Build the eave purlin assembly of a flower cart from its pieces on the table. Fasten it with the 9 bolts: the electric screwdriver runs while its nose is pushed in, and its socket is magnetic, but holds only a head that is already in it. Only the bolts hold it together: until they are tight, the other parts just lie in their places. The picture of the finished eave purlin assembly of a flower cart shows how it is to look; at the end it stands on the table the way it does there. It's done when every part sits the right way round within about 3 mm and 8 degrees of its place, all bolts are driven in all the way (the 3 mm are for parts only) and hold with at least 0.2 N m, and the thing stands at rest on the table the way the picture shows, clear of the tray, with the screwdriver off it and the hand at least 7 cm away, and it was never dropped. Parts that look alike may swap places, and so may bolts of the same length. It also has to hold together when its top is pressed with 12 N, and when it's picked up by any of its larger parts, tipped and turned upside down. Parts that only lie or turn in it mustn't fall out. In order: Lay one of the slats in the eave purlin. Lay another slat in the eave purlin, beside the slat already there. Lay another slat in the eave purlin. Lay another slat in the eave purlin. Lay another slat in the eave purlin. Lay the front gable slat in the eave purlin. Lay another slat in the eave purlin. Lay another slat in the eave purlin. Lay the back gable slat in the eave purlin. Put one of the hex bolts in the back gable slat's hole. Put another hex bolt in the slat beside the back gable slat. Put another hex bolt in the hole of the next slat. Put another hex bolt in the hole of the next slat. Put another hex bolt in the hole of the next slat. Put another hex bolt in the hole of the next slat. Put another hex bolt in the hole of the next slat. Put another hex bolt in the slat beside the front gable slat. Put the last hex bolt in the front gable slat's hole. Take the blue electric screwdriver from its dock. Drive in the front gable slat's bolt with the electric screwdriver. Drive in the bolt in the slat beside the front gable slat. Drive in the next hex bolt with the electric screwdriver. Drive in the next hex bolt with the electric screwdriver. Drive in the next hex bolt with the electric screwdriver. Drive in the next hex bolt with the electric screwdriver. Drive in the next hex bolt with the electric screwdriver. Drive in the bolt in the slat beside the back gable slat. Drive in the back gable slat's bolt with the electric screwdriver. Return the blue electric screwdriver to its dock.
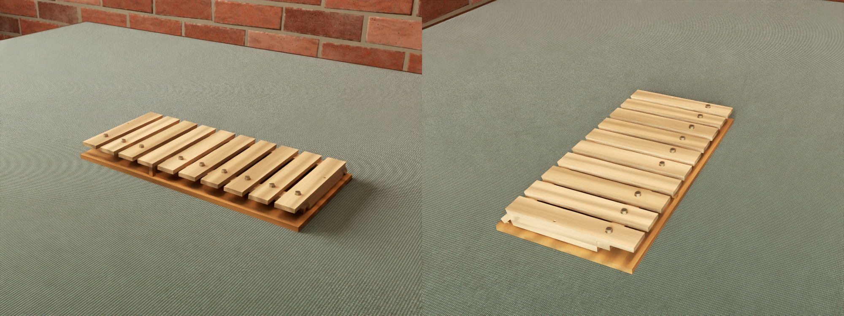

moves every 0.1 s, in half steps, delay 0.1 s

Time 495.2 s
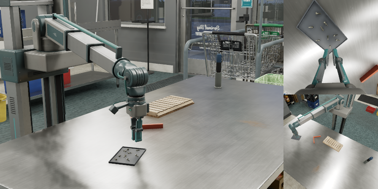C514 R491631596500600500448500585011e479569617

R488548492
R491542496
R496532498
R500524500
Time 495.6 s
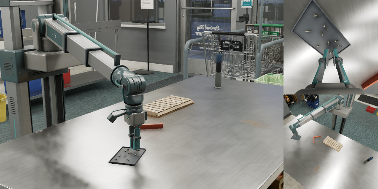C514 R490638595501600500447500585011e477576616

R500516500
hold
hold
hold
R500502500500500500495
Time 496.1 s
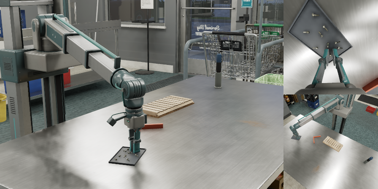C514 R490640595501600500447500585011e477579616

R500502500500500500495
R500502500500500500495
R500502500500500500495
hold
hold
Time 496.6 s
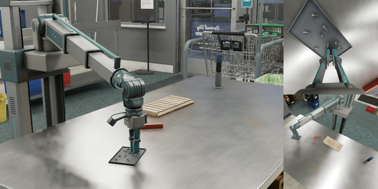C514 R490640595501600500447500585006e477579616

hold
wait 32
R502490501
R501474503498498499500
R503458526492492498500
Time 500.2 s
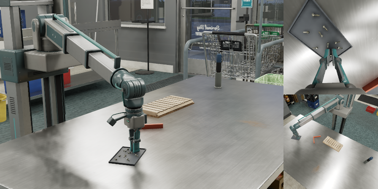C514 R490640595501600500447500585006e477578616

R503450557482482496500
R505454591472472493500
R506462616464464491500
R504470629457460492500
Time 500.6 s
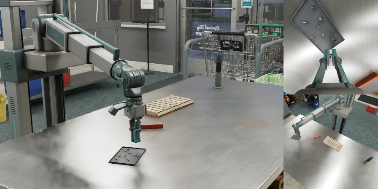C514 R490633604503599490439510578006e475572626

R504474638454458493500
R503480640453456497500
R500484642453458500500
R502486643452458503500
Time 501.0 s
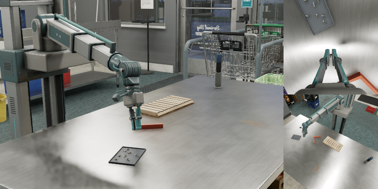C514 R491629626511594468423529557006e470570659

R504486647451460505500
R507486646450462507500
R507486646449462509500
R506490643450464511500
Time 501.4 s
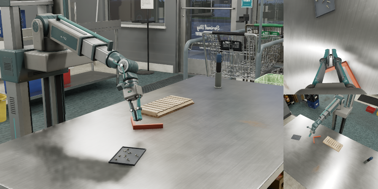C514 R492627649518582446412538529006e464572692

R507492641449466513500
R507496641448468515500
R508496644447470517500
R505500645447472519500
